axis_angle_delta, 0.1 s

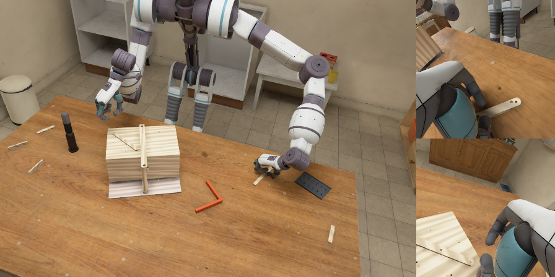R 602 -136 247, 4 9 -100, 89 -46 -1, 8, tips 24 38 133, 26 78 136, 9 54 92. L 441 568 2, -11 -2 -99, 28 96 -5, 9, tips 24 -37 133, 26 -79 135, 9 -54 93. Base. Camera 1588 532 1150, -74 -17 -65, -29 95 8

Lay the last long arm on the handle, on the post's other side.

right position: 0.0 0.0 0.0; gripper: 0.8; thumb: 0.0 0.0 0.0; index: 0.0 0.0 0.0; middle: 0.0 0.0 0.0
left position: 0.0 0.0 0.0; gripper: 0.6; thumb: 0.0 -0.4 0.0; index: 0.0 0.3 0.0; middle: 0.0 0.0 0.0
base: 0.0 0.0 0.0
